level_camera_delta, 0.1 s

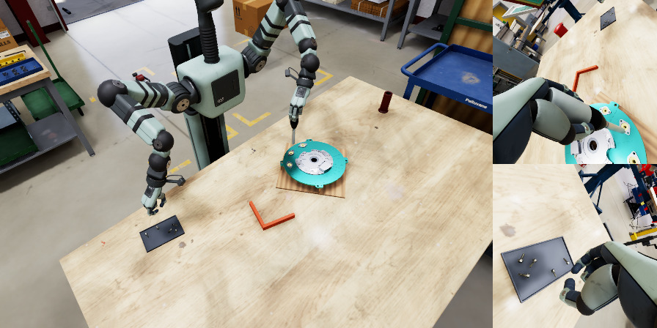R -375 880 641, 5 99 15, -62 15 -77, 3, tips 14 28 90, 15 51 92, 5 36 62, -9 34 56. L 139 747 969, -5 100 -2, 39 4 92, 27, tips 12 -19 104, 19 -58 105, 5 -58 105, -8 -36 47. Base. Camera 983, -5 72 69, 100 7 0

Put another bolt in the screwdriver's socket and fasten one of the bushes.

R480512492491511504501t500500500i499500500m500500500r500500500 L500499500500500500485t503470489i498517495m501513494r500500500 B500500500
